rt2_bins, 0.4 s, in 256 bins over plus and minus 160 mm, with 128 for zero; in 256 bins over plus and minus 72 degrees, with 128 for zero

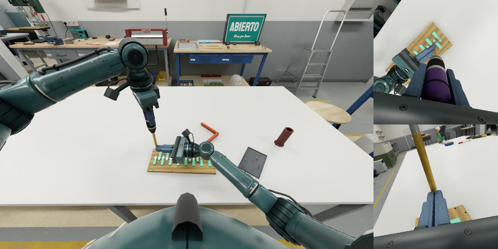R 466 123 97, 17 97 -15, 99 -17 0, 1. L 465 131 266, 2 0 -100, 85 53 2, 32. Base. Head 0 42. Camera 113 0 556, 74 0 -67, 0 -100 0

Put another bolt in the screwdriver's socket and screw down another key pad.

0 128 128 128 128 128 128 255 128 128 128 127 128 169 255 128 128 128 128 128
